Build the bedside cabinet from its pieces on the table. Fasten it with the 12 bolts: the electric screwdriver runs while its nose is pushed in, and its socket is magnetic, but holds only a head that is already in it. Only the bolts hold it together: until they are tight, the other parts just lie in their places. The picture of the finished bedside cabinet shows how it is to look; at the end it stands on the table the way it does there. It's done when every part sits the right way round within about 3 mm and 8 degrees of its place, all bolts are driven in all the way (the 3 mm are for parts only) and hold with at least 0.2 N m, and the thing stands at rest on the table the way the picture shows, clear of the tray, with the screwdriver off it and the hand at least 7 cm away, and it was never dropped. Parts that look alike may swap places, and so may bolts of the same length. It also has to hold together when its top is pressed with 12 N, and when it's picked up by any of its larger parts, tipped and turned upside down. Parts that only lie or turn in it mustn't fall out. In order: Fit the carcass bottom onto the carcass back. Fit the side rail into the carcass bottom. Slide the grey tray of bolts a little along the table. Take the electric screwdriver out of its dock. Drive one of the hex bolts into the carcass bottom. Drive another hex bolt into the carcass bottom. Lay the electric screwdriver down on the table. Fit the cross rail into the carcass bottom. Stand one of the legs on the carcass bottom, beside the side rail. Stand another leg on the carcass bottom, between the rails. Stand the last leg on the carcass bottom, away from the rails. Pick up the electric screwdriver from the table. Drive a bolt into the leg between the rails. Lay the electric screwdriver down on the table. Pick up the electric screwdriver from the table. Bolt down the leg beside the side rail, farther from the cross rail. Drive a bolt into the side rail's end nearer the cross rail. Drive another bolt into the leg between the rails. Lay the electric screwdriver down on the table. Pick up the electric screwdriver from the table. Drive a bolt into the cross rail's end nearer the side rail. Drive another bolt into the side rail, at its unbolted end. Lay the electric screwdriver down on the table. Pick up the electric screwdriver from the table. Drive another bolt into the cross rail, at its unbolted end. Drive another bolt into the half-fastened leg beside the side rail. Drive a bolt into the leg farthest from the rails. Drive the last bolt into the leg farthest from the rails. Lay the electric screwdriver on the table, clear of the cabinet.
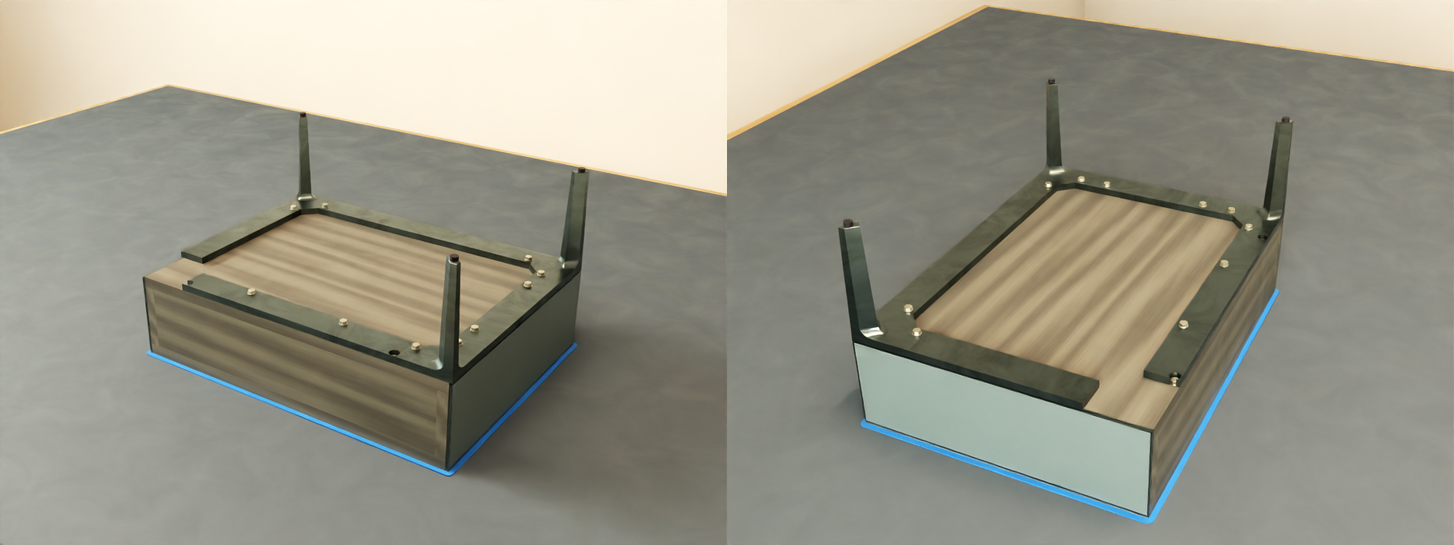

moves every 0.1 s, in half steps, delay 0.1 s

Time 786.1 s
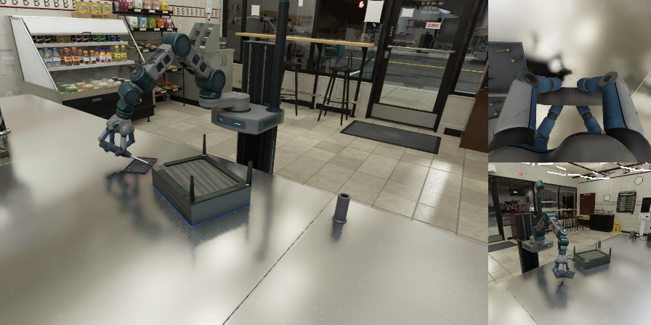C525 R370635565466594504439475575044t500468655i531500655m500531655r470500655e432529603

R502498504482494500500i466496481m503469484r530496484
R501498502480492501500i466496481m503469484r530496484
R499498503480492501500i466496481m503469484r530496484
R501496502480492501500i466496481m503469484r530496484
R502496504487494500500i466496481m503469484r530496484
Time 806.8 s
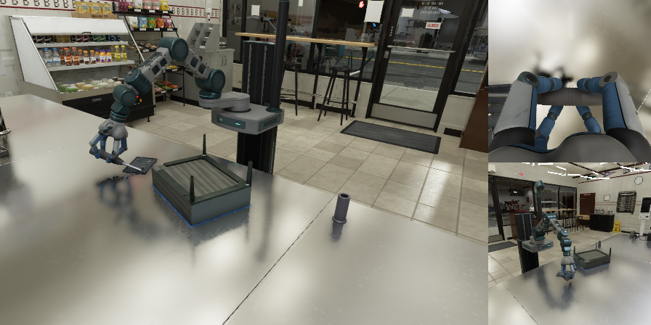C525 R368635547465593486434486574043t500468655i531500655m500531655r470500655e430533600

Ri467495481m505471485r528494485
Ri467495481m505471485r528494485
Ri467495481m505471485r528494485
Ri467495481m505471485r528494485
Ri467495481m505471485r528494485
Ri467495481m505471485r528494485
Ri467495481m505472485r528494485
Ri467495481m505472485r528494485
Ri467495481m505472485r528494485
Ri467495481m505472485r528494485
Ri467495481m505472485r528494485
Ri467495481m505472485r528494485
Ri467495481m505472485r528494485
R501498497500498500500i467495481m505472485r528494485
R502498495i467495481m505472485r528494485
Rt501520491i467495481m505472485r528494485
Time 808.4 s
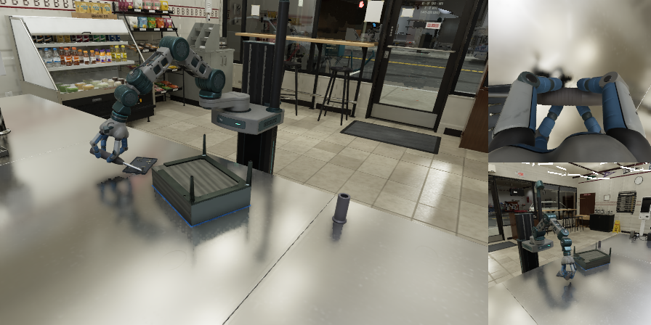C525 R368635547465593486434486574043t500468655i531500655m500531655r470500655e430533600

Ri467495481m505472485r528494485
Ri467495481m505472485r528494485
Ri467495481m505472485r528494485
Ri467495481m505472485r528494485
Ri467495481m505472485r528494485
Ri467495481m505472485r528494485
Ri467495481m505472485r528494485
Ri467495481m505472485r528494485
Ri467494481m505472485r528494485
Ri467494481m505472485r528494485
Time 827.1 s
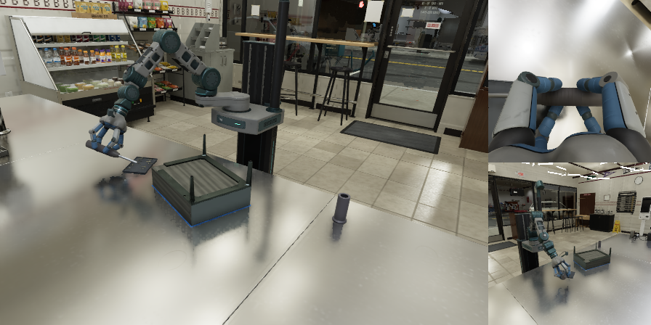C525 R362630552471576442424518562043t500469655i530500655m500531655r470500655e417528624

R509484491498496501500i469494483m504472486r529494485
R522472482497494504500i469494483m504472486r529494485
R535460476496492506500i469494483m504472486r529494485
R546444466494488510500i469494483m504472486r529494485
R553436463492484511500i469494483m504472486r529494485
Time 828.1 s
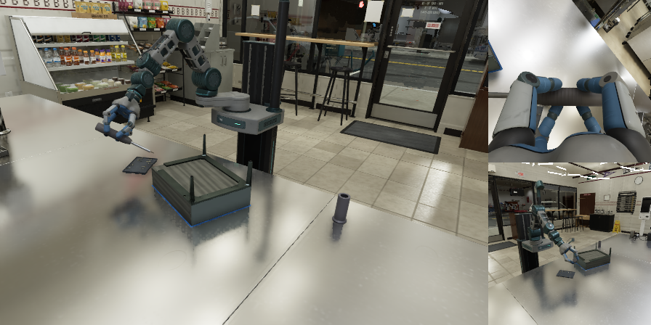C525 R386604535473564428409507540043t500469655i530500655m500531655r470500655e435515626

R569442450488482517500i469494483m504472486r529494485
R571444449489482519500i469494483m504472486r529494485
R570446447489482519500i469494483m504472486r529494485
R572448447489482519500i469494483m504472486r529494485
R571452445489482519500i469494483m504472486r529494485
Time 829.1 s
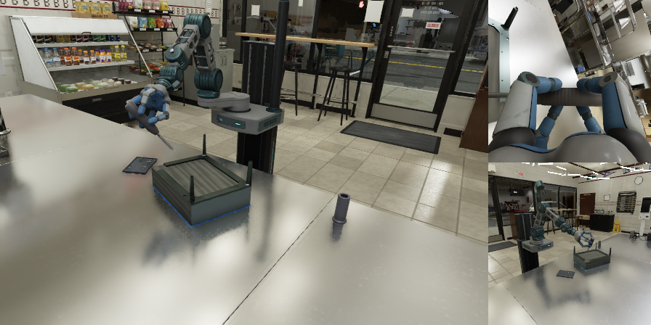C525 R425580504480538410404474510043t500469655i530500655m500531655r470500655e454511618

R589484440486486525500i469494483m504472486r529494485
R586486439484486526500i469494483m504472486r529494485
R585488438484486526500i469494483m504472486r529494485
R583496439485488528500i469494483m504472486r529494485
R584502436485488528500i469494483m504472486r529494485
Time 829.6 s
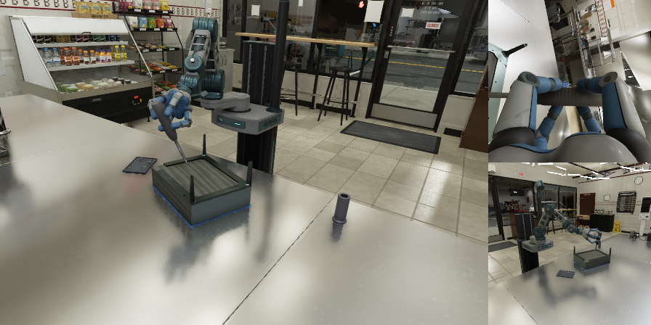C525 R448576487485521403412452503043t500469655i530500655m500530655r470500655e464515604

R582506437485490528500i469494483m504472486r529494485
R576510438484492526500i469494483m504472486r529494485
R571520445486492525500i469494483m504472486r529494485
R564528453488494521500i469494483m504472486r529494485
R548530465490496516500i469494483m504472486r529494485
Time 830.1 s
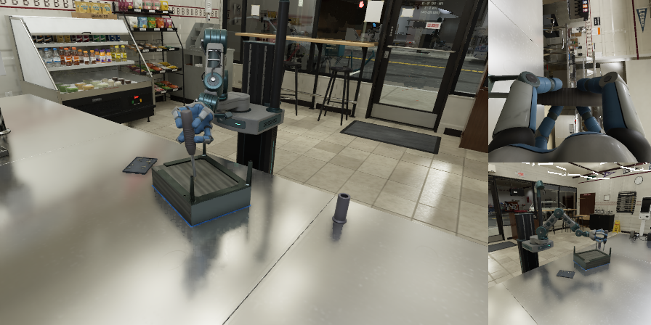C525 R468580470490506401426433504043t500469655i530500655m500530655r470500655e476526586

R534528474493496513500i469494483m504472486r529494485
R517520485496498509500t501519492i469494483m504472486r529494485
R510512493i469494483m504472486r529494485
R506504499i469494483m504472486r529494485
Rt501520491i469494483m504472486r529494484
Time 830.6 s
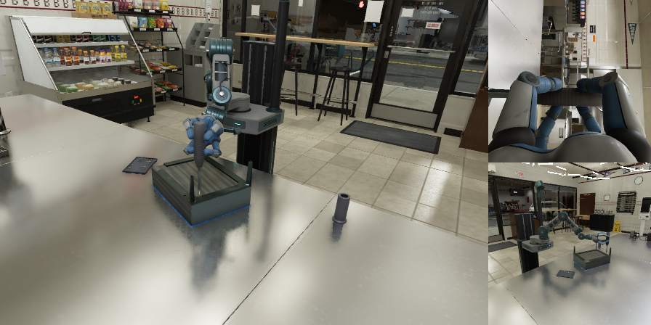C525 R474585466492501400430428505043t500469655i530500655m500530655r470500655e480532580

R496500502i469494483m504472486r529494484
Ri469494483m504472486r529494485
Rt501519492i469494483m504472486r529494485
Ri469494483m504472486r529494485
Ri469494483m504472486r529494485
Rt501520491i469494483m504472486r529494484
Ri469494483m504472486r529494484
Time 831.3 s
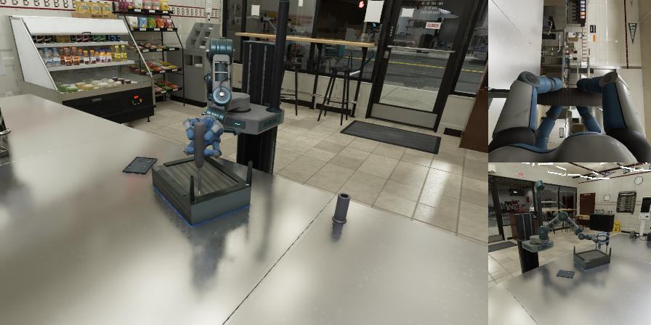C525 R474585466491502400430428505043t500469655i530500655m500530655r470500655e480532580

Ri469494483m504472486r529494485
Rt501519492i469494483m504472486r529494485
Ri469494483m504472486r529494485
Ri469494483m504472486r529494485
Rt501520491i469494483m504472486r529494484
R502498499i469494483m504472486r529494484
R504502498i469494483m504472486r529494485
R505504497t501519492i469494483m504472486r529494484
R504506498i469494483m504472486r529494484
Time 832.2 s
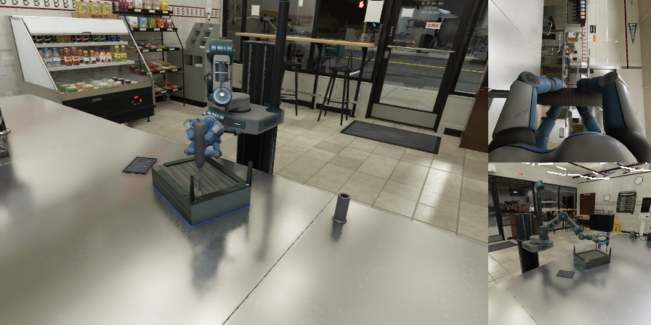C525 R474586466491502400430428505043t500469655i530500655m500530655r470500655e481533580

R500508500i469494483m504472486r529494485
R500508500i469494483m504472486r529494484
R502506499i469494483m504472486r529494484e500512500
R503504501t501520491i469494483m504472486r529494484
R501504502i469494483m504472486r529494484
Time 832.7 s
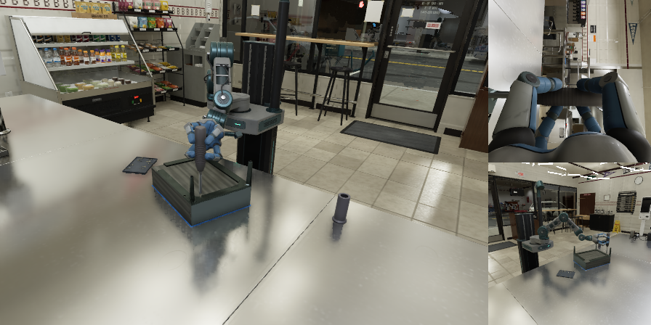C525 R475588465492501400430428505043t500469655i530500655m500530655r470500655e481534579

R500506500i469494483m504472486r529494484
R500508500i469494483m504472486r529494484
R500508500i469494483m504472485r529494484
R501504502i469494483m504472486r529494484
Rt501519492i469494483m504472486r529494484
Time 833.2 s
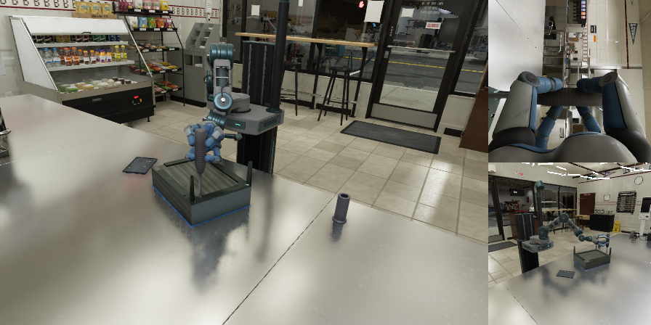C525 R475590465491501400430428505043t500469655i530500655m500530655r470500655e481536578

R500498500i469494483m504472486r529494484
Ri469494483m504472486r529494484
Ri469494483m504472485r529494484
Ri469494483m504472485r529494484
Ri469494483m504472486r529494485
Ri469494483m504472486r529494485
Ri469494483m504472486r529494484
R501502502i469494483m504472486r529494484
R501506502i469494483m504472486r529494484
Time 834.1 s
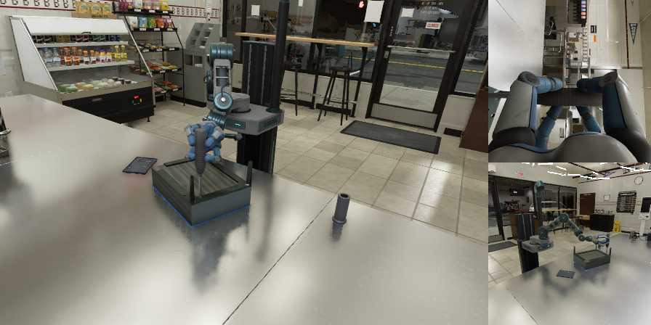C525 R475590466491502400430428505043t500469655i530500655m500530655r470500655e481536578

R500508500i469494483m504472486r529494485
Ri469494483m504472486r529494484
R500508500i469494483m504472486r529494485
R500510500i469494483m504472486r529494485
Ri469494483m504472486r529494485
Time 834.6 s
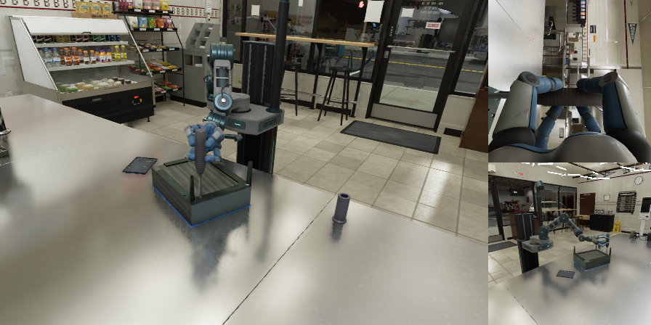C525 R475590466492501400431428505043t500469655i530500655m500530655r470500655e481536578

R498510501i469494483m504472486r529494485
Ri469494483m504472486r529494485
Ri469494483m504472486r529494485
R500510500i468494482m504472485r529494484
R500512500i468494482m504472485r529494484
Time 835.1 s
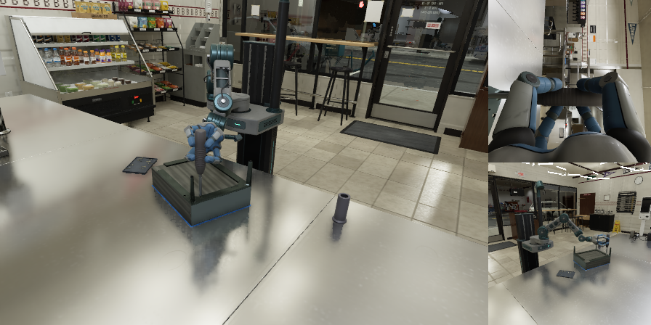C525 R475590466492501400431428505043t500469655i530500655m500530655r470500655e481537578

Ri469494483m504472486r529494484
Ri469494483m504472486r529494485
Ri469494483m504472486r529494485
R500512500i468494483m504472486r529494485
Ri469494483m504472486r529494485
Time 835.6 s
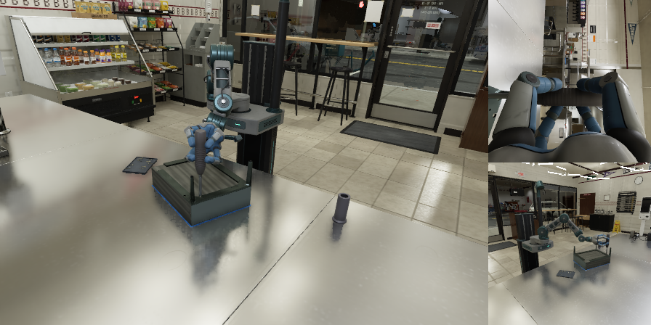C525 R475591466492501400431428505043t500469655i530500655m500530655r470500655e481537578

Ri469494483m504472486r529494485
Ri469494483m504472486r529494485
Ri469494483m504472486r529494485
R500512500i469494483m504472486r529494485
Ri469494483m504472486r529494485
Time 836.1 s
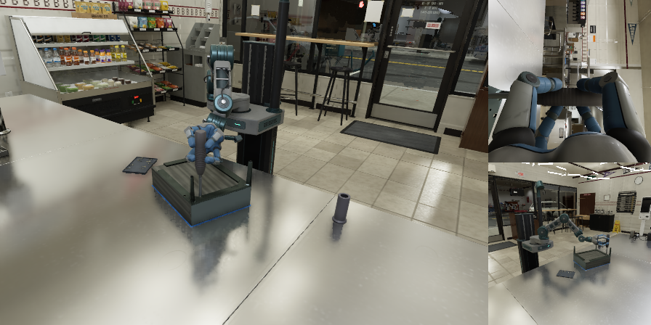C525 R475591466492501400431428505042t500469655i530500655m500530655r470500655e481537577

Ri469494483m504472486r529494485
Ri469494483m504472486r529494485
Ri469494483m504472486r529494485
Ri469494483m504472486r529494485
R500512500i469494483m504472486r529494485
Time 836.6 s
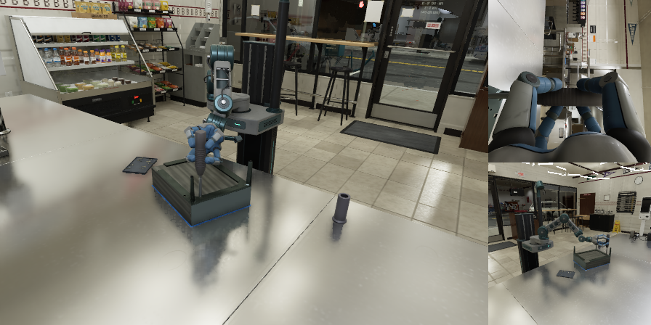C525 R475591466492501400431428505042t500469655i530500655m500530655r470500655e481537577

Ri469494483m504472486r529494485
Ri469494483m504472486r529494485
Ri469494483m504472486r529494485
Ri469494483m504472486r529494485
Ri469494483m504472486r529494485
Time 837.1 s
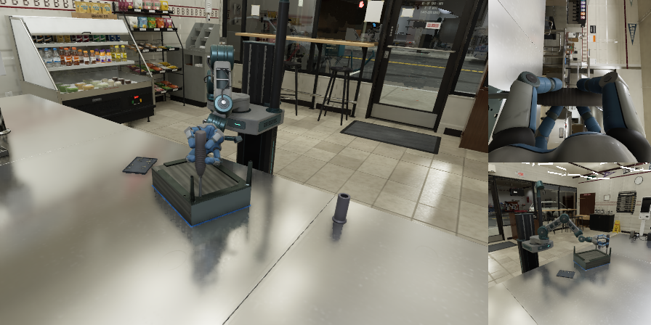C525 R475592466492501400431428505042t500469655i530500655m500530655r470500655e481537577

Ri469494483m504472486r529494485
R500512500i469494483m504472486r529494485
Ri469494483m504472486r529494485
Ri469494483m504472486r529494485
Ri469494483m504472486r529494485
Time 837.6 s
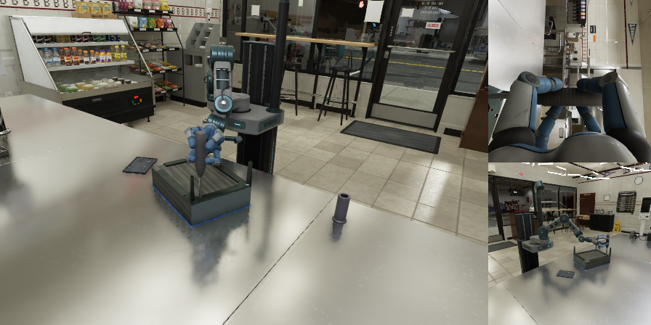C525 R475592466492501400431428505042t500469655i530500655m500530655r470500655e481538577

Ri469494483m504472486r529494485
Ri469494483m504472486r529494485
Ri469494483m504472486r529494485
R500512500i469494483m504472486r529494485
Ri469494483m504472486r529494485
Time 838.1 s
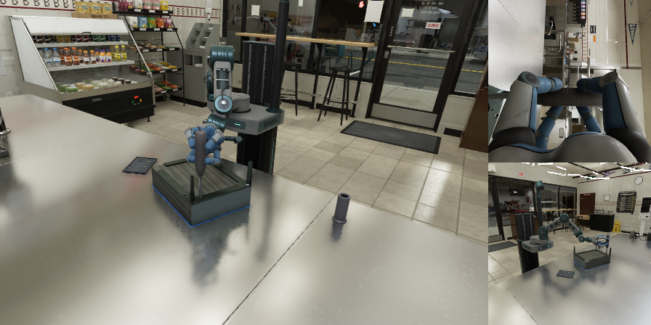C525 R475592466492501400431428505042t500469655i530500655m500530655r470500655e481538577

Ri469494483m504472486r529494485
Ri469494483m504472486r529494485
Ri469494483m504472486r529494485
Ri469494483m504472486r529494485
R500512500i469494483m504472486r529494485
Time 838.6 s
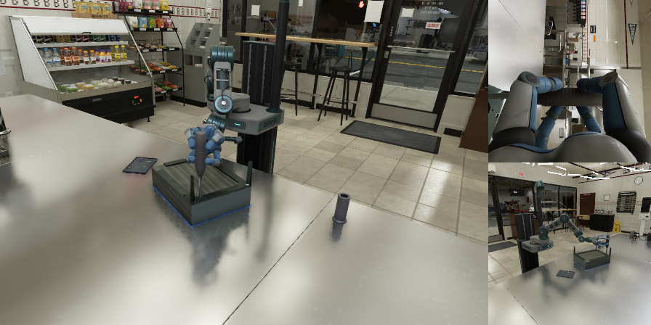C525 R475592466492501400431428505042t500469655i530500655m500530655r470500655e481538577

Ri469494483m504472486r529494485
Ri469494483m504472486r529494485
Ri469494483m504472486r529494485
Ri469494483m504472486r529494485
R500512500i469494483m504472486r529494485
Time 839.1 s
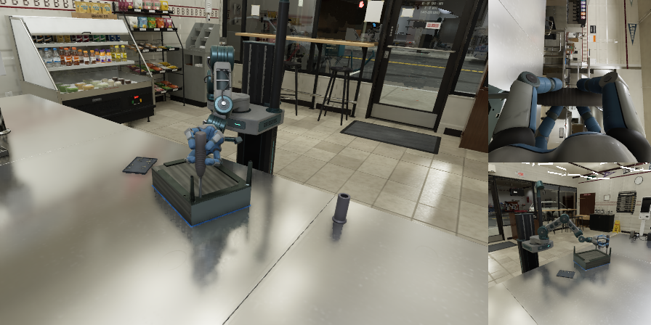C525 R475592466492501400431428505042t500469655i530500655m500530655r470500655e481538577

Ri468494482m504472485r529494484
Ri469494483m504471484r530494483
Rt501517493i469494484m504471485r529494484
Ri469494483m504472485r529494484
Ri469494483m504472485r529494484
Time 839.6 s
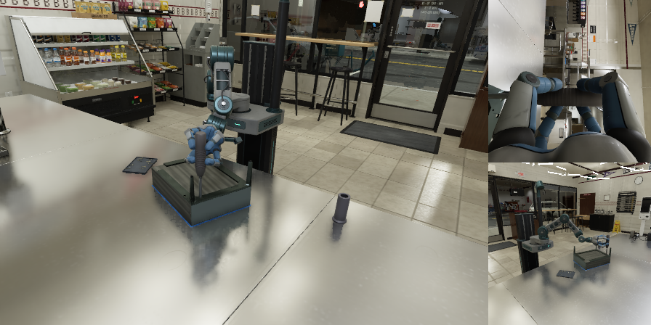C525 R475592466492501400431428505042t500469655i530500655m500531655r470500655e481538577

Rt501518492i469494483m504472485r529494484
Ri469494483m504472485r529494484e517482476
Rt501518493i469494483m504472485r529494484
Ri467494482m504472485r529494484
Rt501519491i469494483m504472485r529494484
Rt501518492i469494483m504472485r529494484
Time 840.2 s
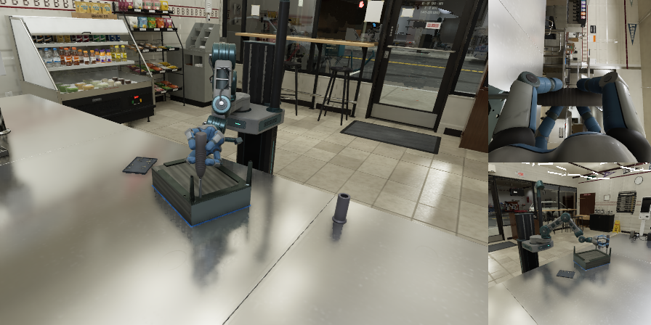C525 R475593466491501400431428506042t500469655i530500655m500531655r470500655e483535574

R500512500502500499500t501518493i469494483m504472485r529494484
Ri469494483m504472485r529494484
Ri469494483m504472485r529494484
Ri469494483m504472485r529494484
Ri469494483m504472485r529494484
